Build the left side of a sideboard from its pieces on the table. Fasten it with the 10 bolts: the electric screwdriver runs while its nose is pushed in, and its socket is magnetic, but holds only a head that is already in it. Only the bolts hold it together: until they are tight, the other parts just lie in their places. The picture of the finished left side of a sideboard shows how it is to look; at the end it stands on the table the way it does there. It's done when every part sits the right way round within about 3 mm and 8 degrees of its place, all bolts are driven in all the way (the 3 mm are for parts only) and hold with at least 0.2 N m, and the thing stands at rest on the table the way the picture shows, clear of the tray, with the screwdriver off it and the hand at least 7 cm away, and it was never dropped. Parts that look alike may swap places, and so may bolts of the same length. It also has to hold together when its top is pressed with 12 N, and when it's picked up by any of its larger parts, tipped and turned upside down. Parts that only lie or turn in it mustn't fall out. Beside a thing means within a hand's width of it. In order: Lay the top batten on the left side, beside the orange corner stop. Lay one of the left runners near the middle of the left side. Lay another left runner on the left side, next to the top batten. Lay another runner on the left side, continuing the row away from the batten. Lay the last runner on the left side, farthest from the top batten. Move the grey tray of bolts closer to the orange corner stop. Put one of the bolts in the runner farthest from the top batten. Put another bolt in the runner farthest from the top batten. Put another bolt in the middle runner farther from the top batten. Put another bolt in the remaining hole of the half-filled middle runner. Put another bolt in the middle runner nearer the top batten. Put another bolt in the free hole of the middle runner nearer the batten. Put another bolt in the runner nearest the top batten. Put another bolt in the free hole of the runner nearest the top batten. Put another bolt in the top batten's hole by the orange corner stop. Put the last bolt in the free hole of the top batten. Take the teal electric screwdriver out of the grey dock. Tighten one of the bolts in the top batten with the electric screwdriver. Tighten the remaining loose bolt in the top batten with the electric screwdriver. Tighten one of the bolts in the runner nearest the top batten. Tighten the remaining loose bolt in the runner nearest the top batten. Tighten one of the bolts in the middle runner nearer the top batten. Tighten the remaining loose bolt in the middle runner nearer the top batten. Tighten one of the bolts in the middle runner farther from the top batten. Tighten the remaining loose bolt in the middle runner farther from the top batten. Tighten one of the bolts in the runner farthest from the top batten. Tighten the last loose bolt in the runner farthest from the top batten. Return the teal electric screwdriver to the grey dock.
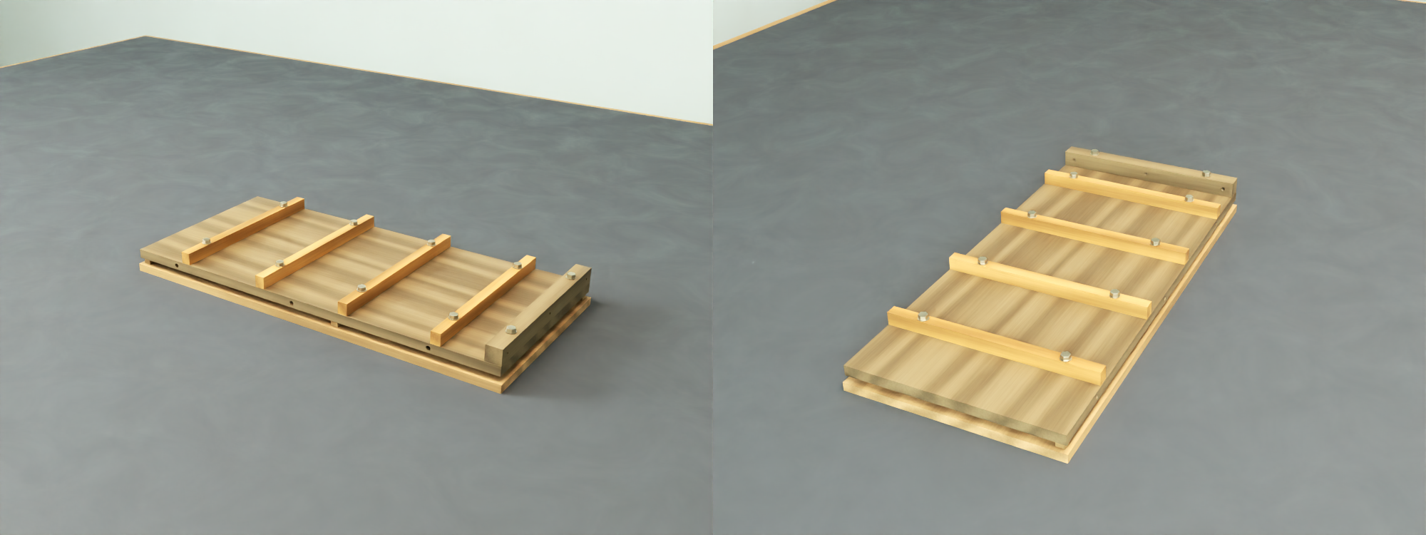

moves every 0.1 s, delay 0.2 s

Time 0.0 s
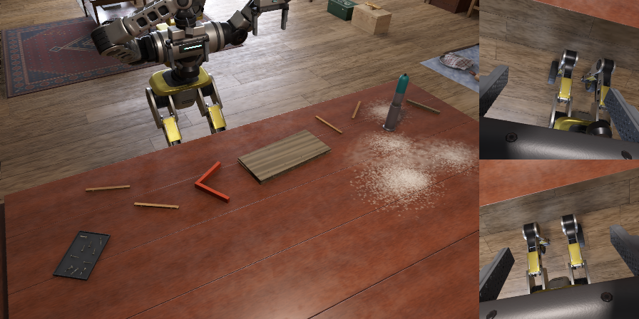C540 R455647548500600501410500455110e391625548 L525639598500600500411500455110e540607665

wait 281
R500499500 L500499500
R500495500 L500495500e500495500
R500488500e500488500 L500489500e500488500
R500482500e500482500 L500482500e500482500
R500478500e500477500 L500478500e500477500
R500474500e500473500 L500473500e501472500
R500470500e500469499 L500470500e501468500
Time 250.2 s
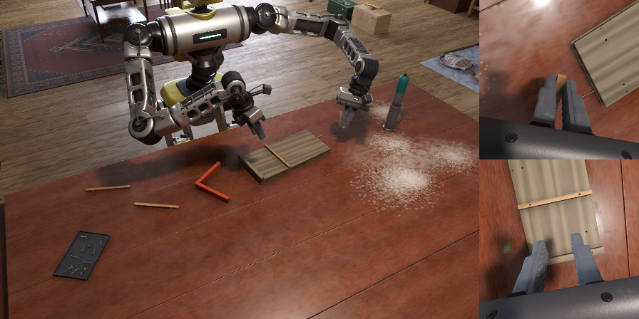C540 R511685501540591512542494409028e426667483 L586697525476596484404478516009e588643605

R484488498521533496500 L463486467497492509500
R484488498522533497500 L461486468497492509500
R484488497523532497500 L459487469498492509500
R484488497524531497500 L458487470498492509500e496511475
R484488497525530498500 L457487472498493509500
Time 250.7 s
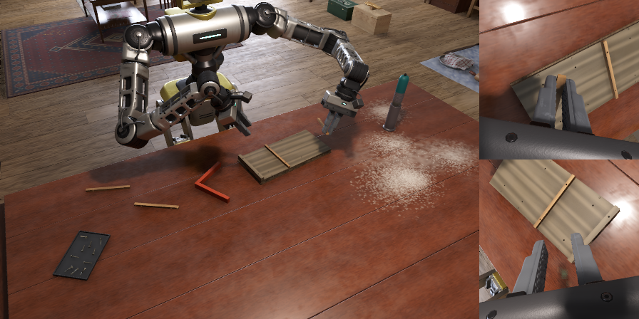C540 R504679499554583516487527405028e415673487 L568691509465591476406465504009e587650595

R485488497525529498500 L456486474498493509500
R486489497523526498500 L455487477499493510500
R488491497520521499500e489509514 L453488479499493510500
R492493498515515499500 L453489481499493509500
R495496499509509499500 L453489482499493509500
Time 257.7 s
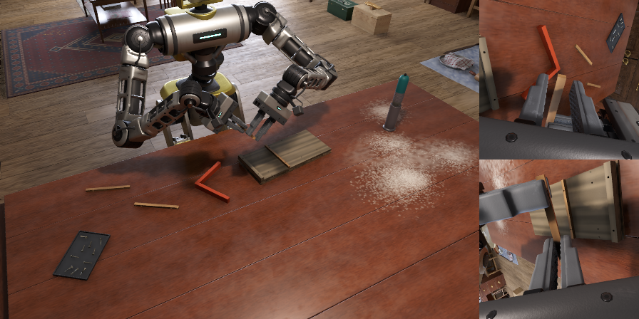C540 R501677497569569520441570460006e408683499 L506675483441570459431431481026e572666562

L502498501
L504495503
L508491506499501500500
L512488510498502501500
L514487513495506501500
L514489515491512501500
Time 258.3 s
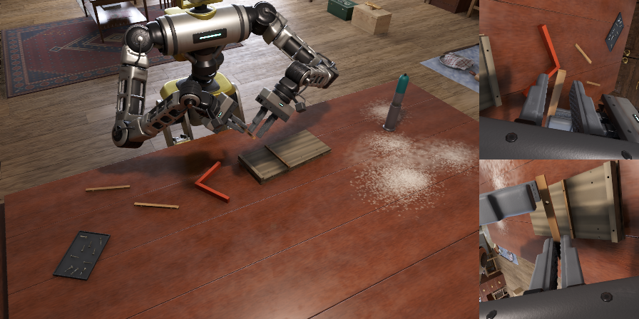C540 R501677497569569520441570460006e408683499 L509671486441569459431430483026e574664565

L512495515486519502500
L509502515482524503500
L507507514478526503540
L506509514476527504540
L506510515474526505540
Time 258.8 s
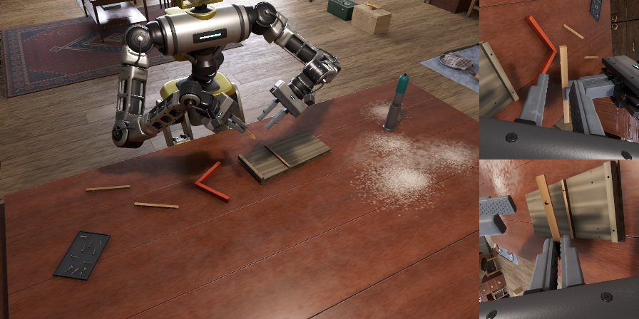C540 R501677497569569520441570460006e408683499 L515669493426558465434428521026e577665574

L506510515472524506540
L506509514473522506540
L505508512476518506515
L504506509481514505500
L502504506487509503500
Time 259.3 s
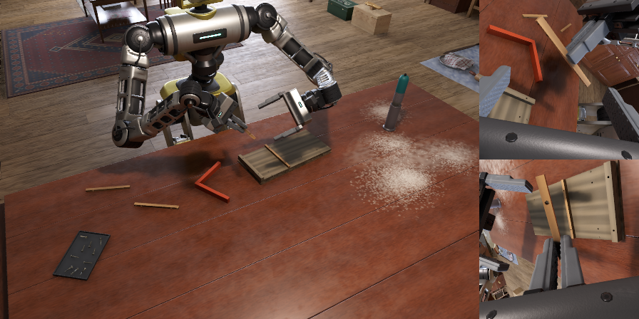C540 R501677497569569520441570460006e408683499 L518674501409535479462447576110e573673582

L501502504493505502500
L500501502497502501500
hold
hold
hold
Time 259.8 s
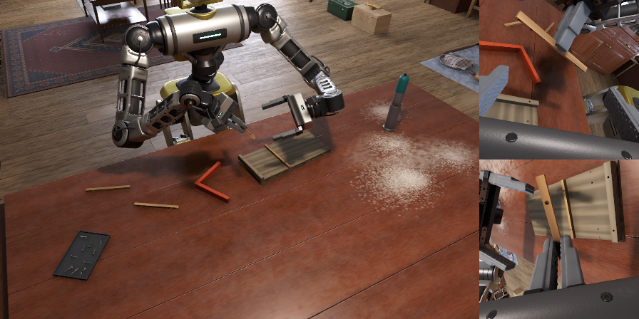C540 R501677497569569520441570460006e408683499 L519676503405527485474460588110e570676582

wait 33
L503501501502500498500
L507501503506498496500
R500501500498498500500 L514502508512494491500
R501503500494494500500 L523503513518491486500
R502506500488488501500 L531503517524488482500
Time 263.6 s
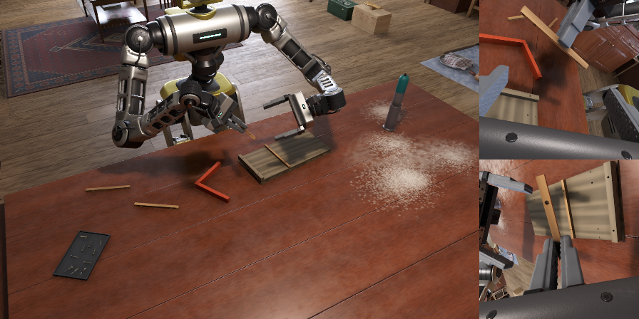C540 R501677497569569520441570459006e408683499 L521676504407532484470456585110e571675583

R504508500482482502500 L536503520529485479460
R505510500478476502500 L538503521529481477460
R505511501475471502500 L540502522527478477460
R506512501474469503500 L541502522525476477486
R506513501474468503500 L542502522523474476500
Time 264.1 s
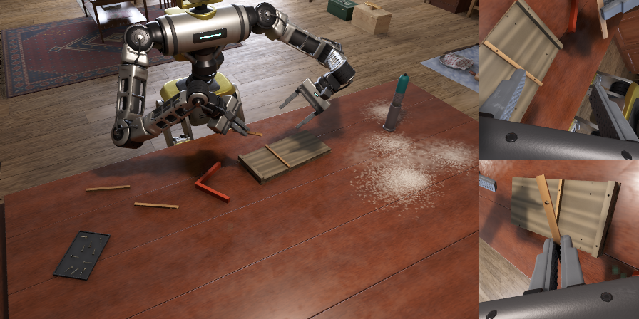C540 R503682497560578518464547420006e410678493 L542678516435574486427443539066e585656592

R506513501476467503500 L542501522519473475500
R506513501477466504500 L542500522516471475500
R506513501479465504500 L539499521513472476500
R506513501480464504500 L534498519511474478500
R506512501481464504500 L526498514508480483500
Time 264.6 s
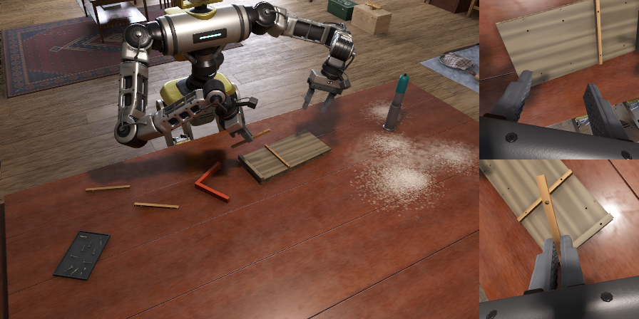C540 R507689497544588514521505402006e417671485 L564678527480598494404480479059e589644599

R506512501482463505500 L517499509505487489500
R506512501484462506500 L509500505502493494500
R505511501485462506500 L503500502501498498500
R505511500486462505500
R505511500488461506500
